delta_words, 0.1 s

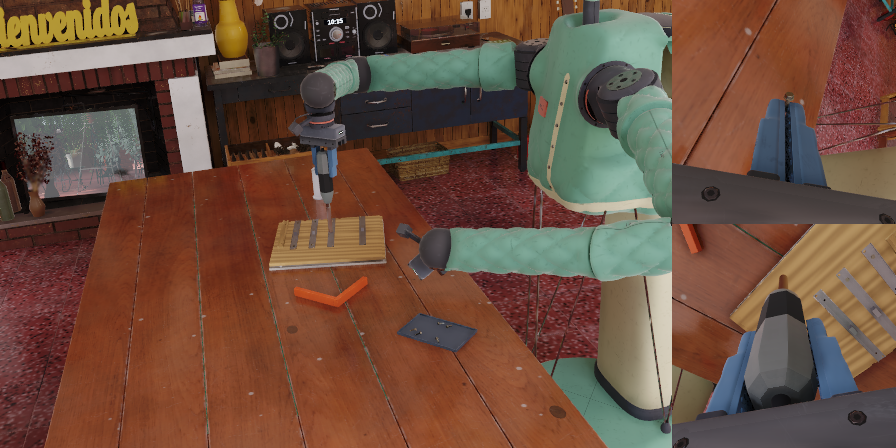R -77 634 1834, 0 100 0, -83 0 56, 34. L 152 779 1578, -3 52 85, 80 -50 33, 2. Camera 1659, -3 39 92, 100 8 0

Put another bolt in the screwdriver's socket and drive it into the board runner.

R right 26 up 12 near 22 tipaway 0 close 34 L right 2 up 11 away 12 tipaway 10 cw 7 tipleft 15 close 2
